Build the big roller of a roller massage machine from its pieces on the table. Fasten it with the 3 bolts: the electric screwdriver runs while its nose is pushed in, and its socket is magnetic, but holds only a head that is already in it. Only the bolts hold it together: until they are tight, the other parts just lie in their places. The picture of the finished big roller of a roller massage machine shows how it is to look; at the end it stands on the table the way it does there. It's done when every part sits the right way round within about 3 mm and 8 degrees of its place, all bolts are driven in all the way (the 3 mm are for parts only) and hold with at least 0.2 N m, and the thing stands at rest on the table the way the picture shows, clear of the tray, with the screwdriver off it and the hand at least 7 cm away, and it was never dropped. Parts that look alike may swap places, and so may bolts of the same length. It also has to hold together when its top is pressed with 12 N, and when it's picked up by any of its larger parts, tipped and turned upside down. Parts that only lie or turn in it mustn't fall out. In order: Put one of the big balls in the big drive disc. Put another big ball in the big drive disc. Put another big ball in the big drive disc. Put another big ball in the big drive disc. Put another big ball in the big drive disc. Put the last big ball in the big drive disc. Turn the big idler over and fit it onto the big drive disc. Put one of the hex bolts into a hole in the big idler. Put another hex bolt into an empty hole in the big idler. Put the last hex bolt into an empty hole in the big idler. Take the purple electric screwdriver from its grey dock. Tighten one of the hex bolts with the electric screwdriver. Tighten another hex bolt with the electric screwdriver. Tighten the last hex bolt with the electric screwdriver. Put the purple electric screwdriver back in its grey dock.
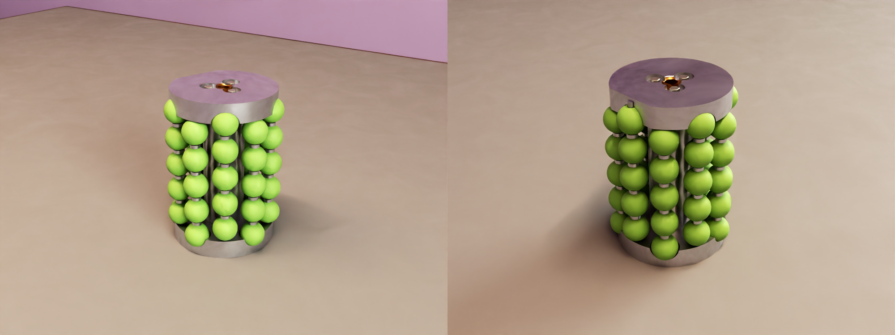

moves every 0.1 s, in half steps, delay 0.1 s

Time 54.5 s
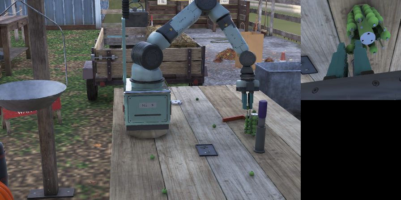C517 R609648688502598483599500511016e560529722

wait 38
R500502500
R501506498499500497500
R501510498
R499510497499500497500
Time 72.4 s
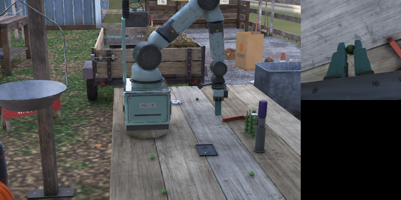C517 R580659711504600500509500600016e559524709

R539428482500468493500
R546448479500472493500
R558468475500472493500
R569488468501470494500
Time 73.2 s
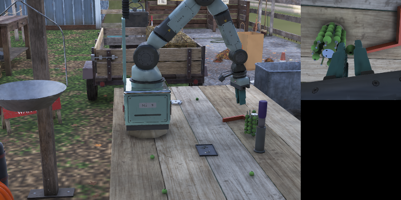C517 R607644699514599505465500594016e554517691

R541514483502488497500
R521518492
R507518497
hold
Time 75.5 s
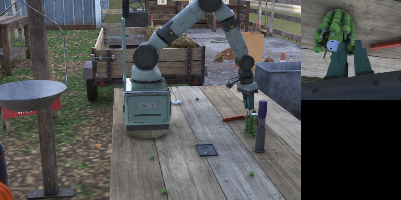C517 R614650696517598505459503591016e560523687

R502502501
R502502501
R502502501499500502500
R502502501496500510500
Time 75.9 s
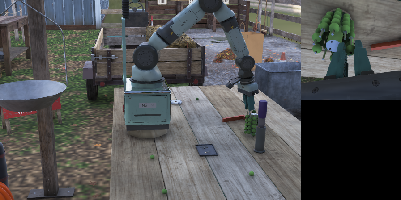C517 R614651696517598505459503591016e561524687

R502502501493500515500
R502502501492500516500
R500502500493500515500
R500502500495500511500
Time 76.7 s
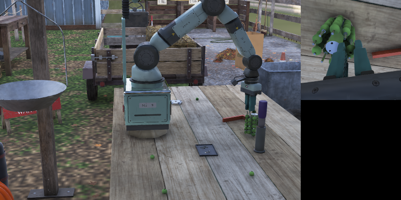C517 R614652696502600498458502591016e564528692

hold
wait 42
R500500500499500502514
R500500500499500502506
R500500500500500500500
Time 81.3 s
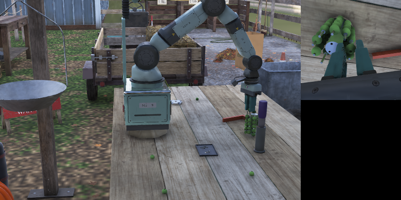C517 R614652696502600498458502591028e565528692

hold
R500498500
R500488500
R498474499500500500514
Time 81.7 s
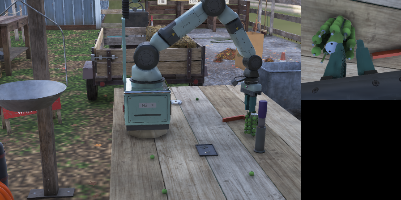C517 R614652696502600498458502591022e565528692

R491462485500506500500
R480454464500512500500
R467464442500518500500
R456476426500522500500
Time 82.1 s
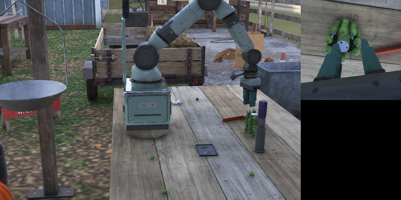C517 R611643691502600498464502593036e560522690

R452486418502526501500
R452490414502530501500
R456494412500530500500
R460496409500532500500
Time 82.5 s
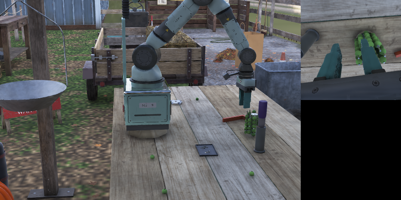C517 R601640672501600499484502599036e553517682

R466498411500532500500
R468500407500534500500
R473500410500534500500
R477500408500536500500
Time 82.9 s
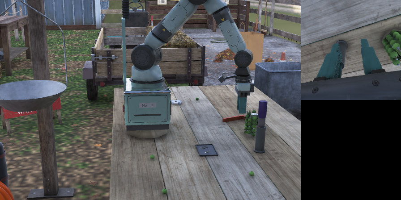C517 R594640652502600499509501600036e549515673

R480500407502536501500
R482500407502536501500
R484500403500536500500
R489502407500534500500
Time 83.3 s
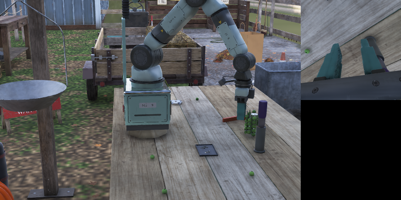C517 R589640632501600499536500593036e547518663

R492506403500536500500
R496512404500536500500
R502518405500532500500
R506524403500532500500
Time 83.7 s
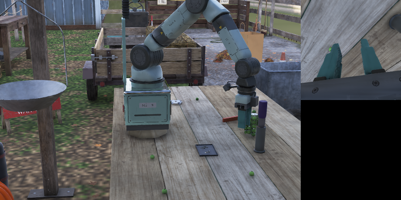C517 R588642610500600500560500580036e548524653

R508530406500532500500
R511538413500530500500
R511556425498526499500
R510570442498524499500
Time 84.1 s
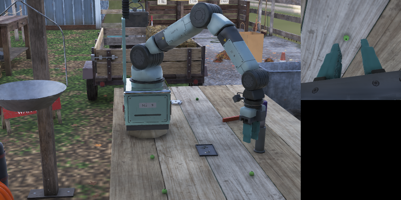C517 R590649591500600500577500564036e552537642

R506574464500520500500
R502566482500516500500
R500554493498510499500
R501534498
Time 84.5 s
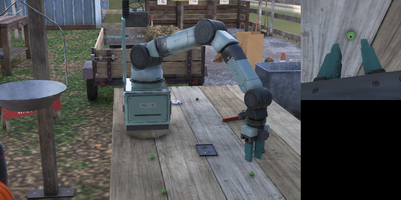C517 R591665584500600500585500552036e555553635

R502516501
R500504500500500500500
hold
hold
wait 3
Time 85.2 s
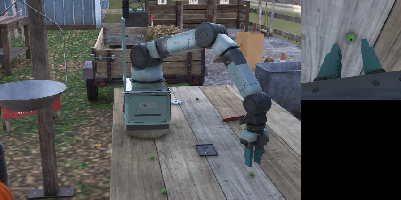C517 R591668584500600500585500552036e556556634

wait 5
R499504502
R499516502
R501530503
R502542501
R500546500
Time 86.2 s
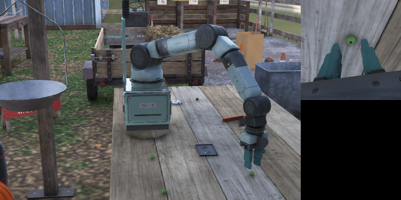C517 R591671584500600500585500552036e556558634

R497536501
R499522502
R500510500
R500504500
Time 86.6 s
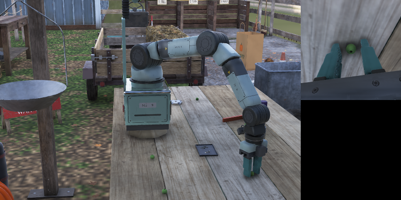C517 R591679584500600500585500552036e557563632

hold
R500500500500500500464
hold
hold
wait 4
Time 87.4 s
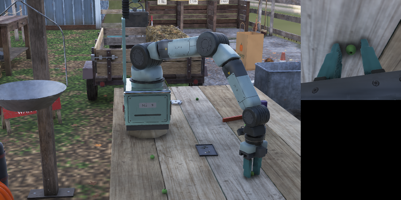C517 R591679584500600500585500552029e557564632

hold
hold
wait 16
R500492500
R502476501
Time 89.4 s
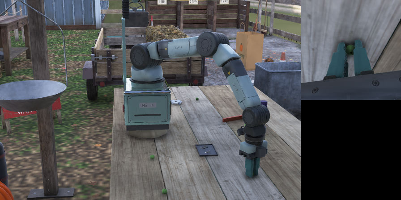C517 R591679584500600500585500552016e557564632

R502456501
R501432503498498499500
R500414512
R500406523498498499500
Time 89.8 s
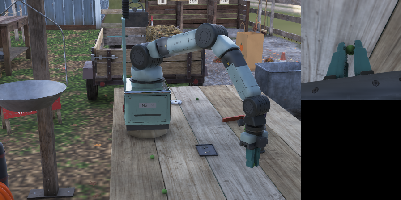C517 R591668585501600499585500553016e556556634

R497406538498496499500
R496420556498496499500
R496432571498496499500
R496448582498496499500
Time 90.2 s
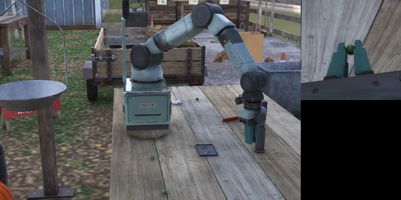C517 R591648595502600497584500555016e553537643

R497460592498496499500
R502466600497496498500
R506476600497494498500
R512484602497494498500
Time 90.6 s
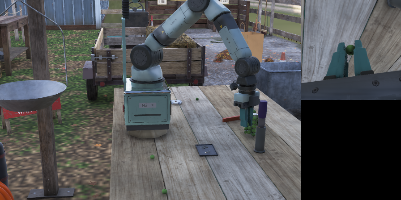C517 R591640615504600495582500558016e550523657

R516492599497496498500
R522496601497496498500
R526498598497494498500
R529500598498494499500
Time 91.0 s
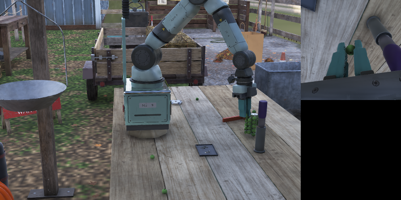C517 R594638638506600492579500561016e550517672

R531500599499496497500
R533502595498496496500
R540502595497494498500
R544502596497494498500
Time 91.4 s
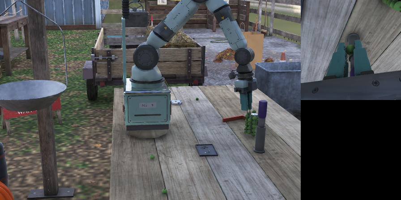C517 R601638659508599490577500564016e552515686

R548504590
R551504585498496496500
R553508585
R559510583498496499500
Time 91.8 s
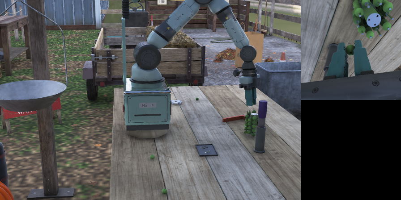C517 R612639679510599489575500566016e555518700

R554520576498496499500
R543530560
R528536538499498497500
R515534518
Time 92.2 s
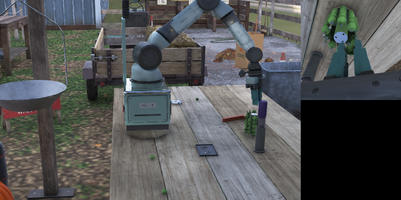C517 R622644693511599488574500568016e561526711

R504526505
hold
R500502500
hold
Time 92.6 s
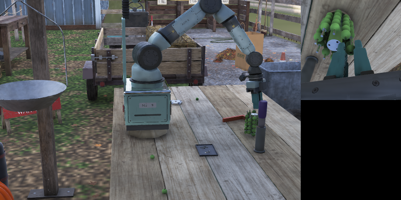C517 R623649695512599488573500568016e564530712

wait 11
R501504498499500497500
R503508499
R503508499498500499500
R501504498
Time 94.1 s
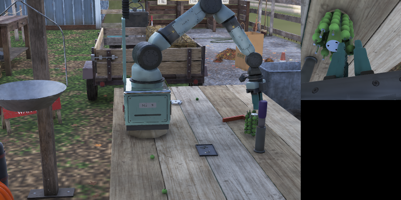C517 R624650695513598487573499568016e564530713

R501504498
hold
R501502498
R501502498502500501500
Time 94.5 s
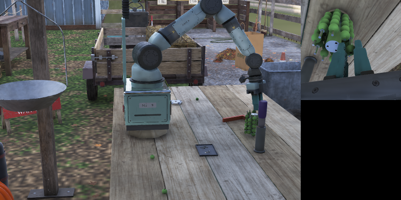C517 R624651694513598487573499568016e564531713

R501502498507500504500
R503500499511500509500
R502500501513500513500
R500502500513500513500
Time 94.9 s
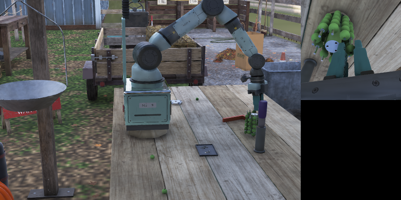C517 R624651694508599492573499568016e566531709

R500502500511500509500
R500504500509500505500
R500506500
R500506500
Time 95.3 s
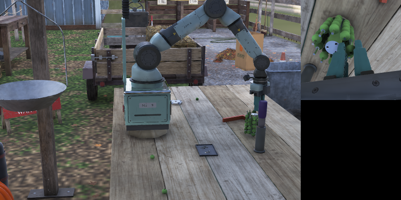C517 R624651694502600500573499568016e568533703

hold
hold
hold
hold
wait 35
